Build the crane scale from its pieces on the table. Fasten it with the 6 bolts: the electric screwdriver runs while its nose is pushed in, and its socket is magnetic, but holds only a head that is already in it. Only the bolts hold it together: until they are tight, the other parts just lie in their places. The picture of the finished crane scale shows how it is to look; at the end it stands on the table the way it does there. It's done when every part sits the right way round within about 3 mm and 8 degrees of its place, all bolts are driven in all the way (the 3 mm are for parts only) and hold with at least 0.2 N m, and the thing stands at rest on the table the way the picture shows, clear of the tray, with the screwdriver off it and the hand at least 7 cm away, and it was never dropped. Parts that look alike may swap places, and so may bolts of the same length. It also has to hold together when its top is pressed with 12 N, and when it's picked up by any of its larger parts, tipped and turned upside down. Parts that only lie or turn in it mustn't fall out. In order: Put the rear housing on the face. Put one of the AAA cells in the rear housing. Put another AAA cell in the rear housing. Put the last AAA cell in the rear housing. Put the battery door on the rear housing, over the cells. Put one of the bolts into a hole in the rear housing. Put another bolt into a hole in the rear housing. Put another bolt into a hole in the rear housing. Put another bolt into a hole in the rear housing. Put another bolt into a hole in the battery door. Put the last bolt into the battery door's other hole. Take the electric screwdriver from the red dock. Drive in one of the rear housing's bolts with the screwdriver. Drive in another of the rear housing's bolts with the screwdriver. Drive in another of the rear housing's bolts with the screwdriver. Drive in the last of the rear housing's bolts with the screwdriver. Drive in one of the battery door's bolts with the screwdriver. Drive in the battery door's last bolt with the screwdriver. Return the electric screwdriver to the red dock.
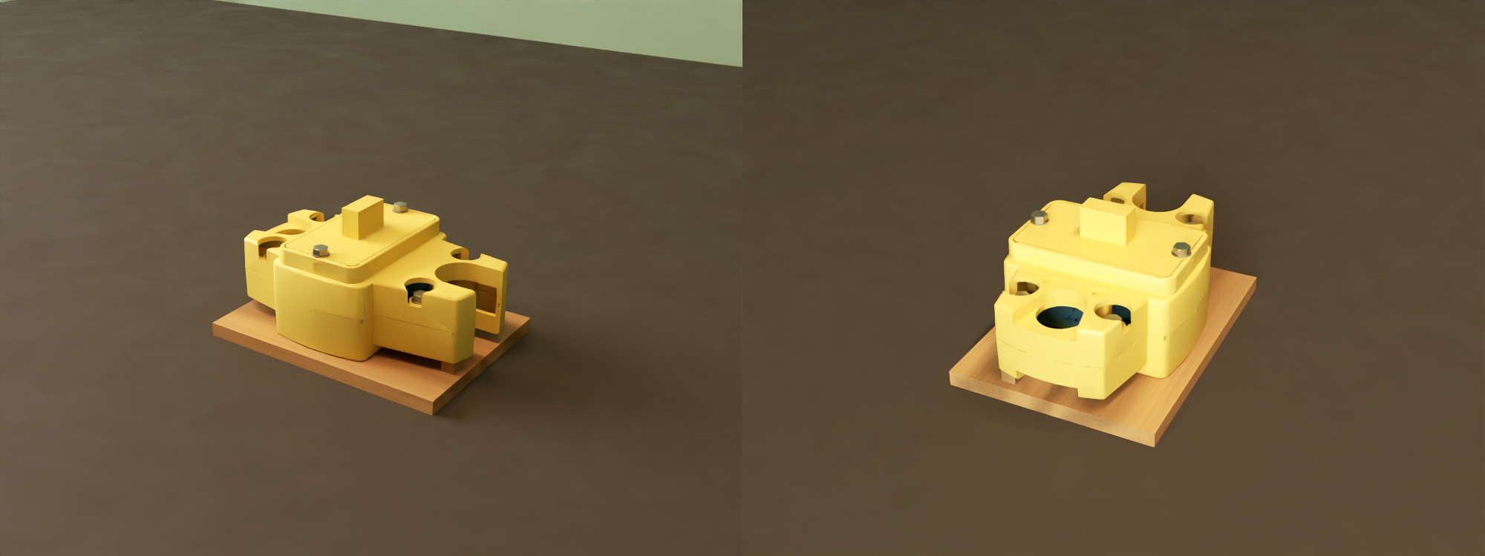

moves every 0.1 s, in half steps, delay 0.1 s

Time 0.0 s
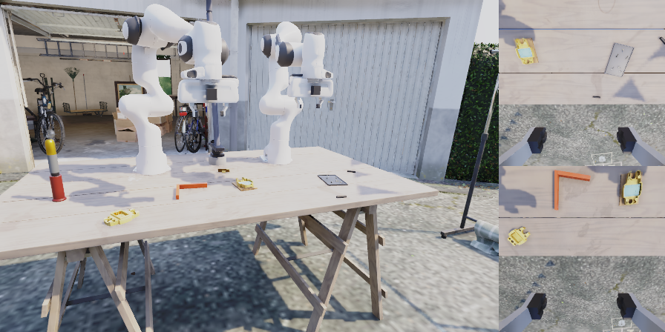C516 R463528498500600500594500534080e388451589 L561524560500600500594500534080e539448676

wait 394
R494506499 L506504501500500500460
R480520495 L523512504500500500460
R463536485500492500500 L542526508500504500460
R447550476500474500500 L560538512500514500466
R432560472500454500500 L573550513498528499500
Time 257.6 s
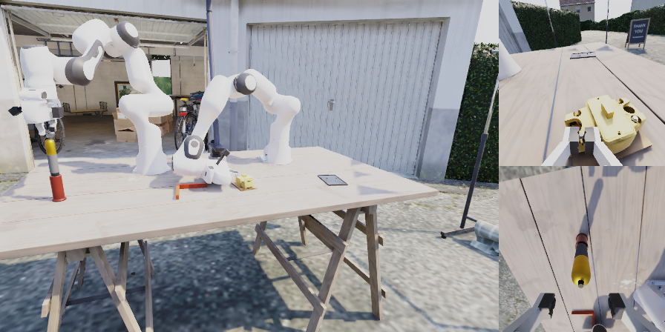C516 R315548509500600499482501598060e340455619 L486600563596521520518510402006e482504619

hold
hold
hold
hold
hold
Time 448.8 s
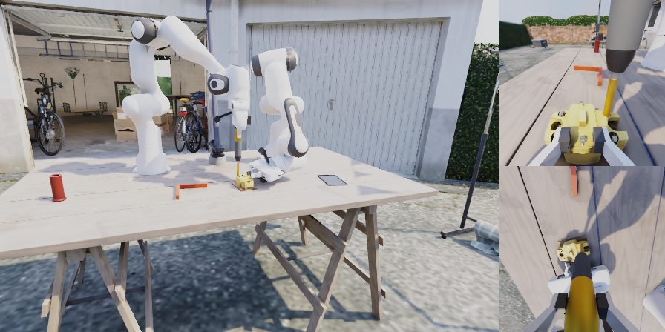C516 R486557562500600500483500598031e389449601 L498599557410516458458500591024e525476608

hold
hold
hold
R500508500
hold
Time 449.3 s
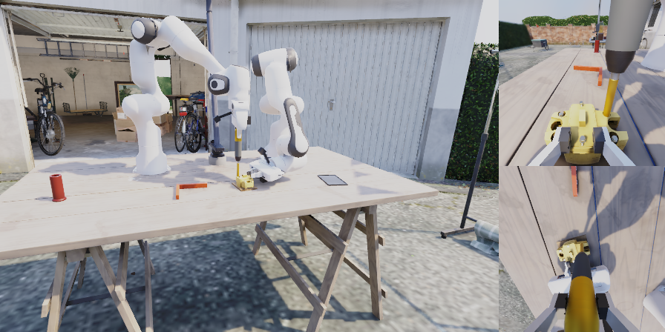C516 R486557562500600500483500598031e389449601 L498599557410516458458500591024e525476608

R498508499
R498508499
hold
R500508500
hold
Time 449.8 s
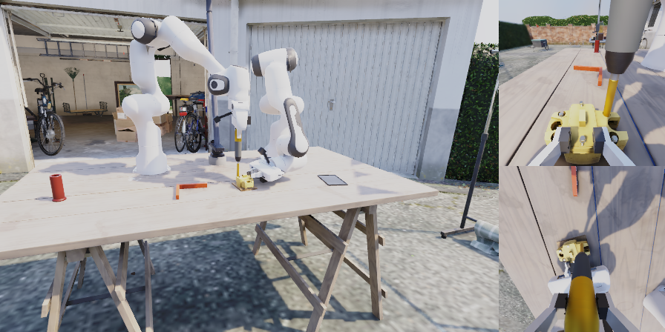C516 R486557562500600500482499598031e389449601 L498599557410516458458500591024e525476608

hold
R500508500
hold
hold
hold
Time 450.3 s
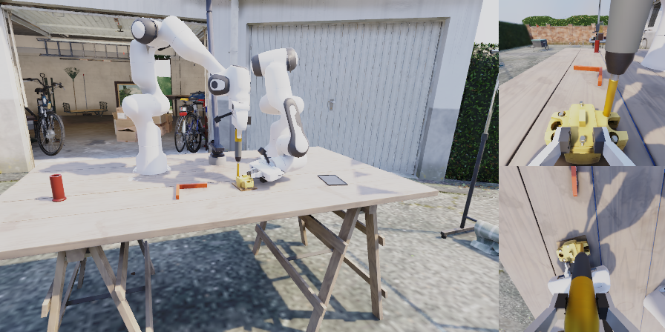C516 R486557562499600500483499598031e389449601 L498599557410516458458500591024e525476608

hold
hold
hold
hold
hold
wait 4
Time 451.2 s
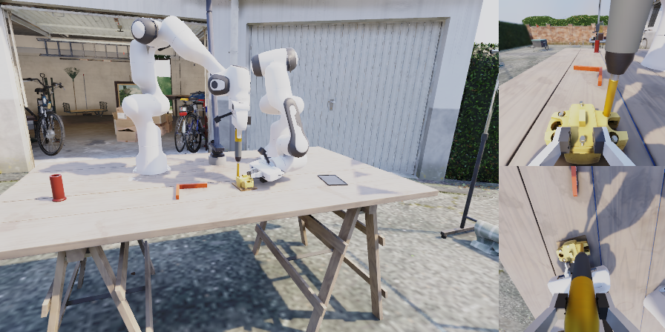C516 R486557562499600500483499598031e389449601 L498599557410516458458500591024e525476608

hold
hold
hold
hold
hold
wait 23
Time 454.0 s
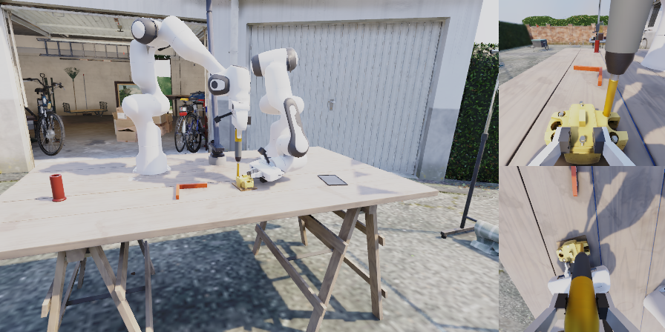C516 R486557562499600500483499598031e389449601 L498599557410516458458500591024e525476608

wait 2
R498504499
R498490499
R499472502
R500450500
R508436493
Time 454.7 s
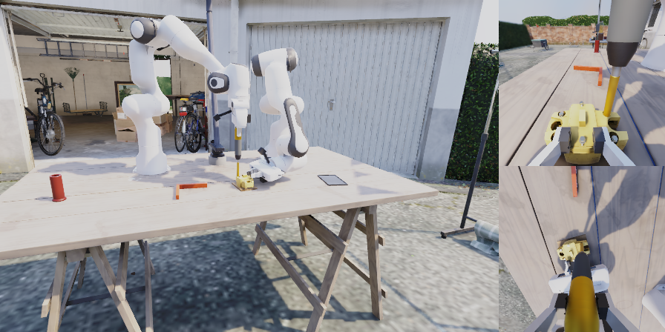C516 R485552562500600500483500598031e386448602 L498599557410516458458500591024e525476608

R526452477
R542474464
R550488457
R553494456500500500500
R546506461
